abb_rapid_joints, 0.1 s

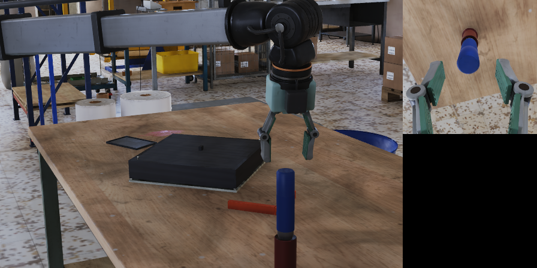R joints 61 94 274 274 7 -101 47, 554 -838 267, 5 17 -98, 96 -29 0, 60. Torso joints 685. Base. Camera -14 -1791 583, 38 89 -25, 92 -40 -2
MoveAbsJ [60.6,94.3,274.0,274.0,7.3,-101.4,47.0], vmax, fine, tool0;
g_MoveTo 59.7;
Set_torso [685.0];
Set_base [0.0,0.0,0.0];

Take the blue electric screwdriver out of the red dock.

MoveAbsJ [60.7,92.4,272.4,272.4,7.2,-99.6,46.8], vmax, fine, tool0;
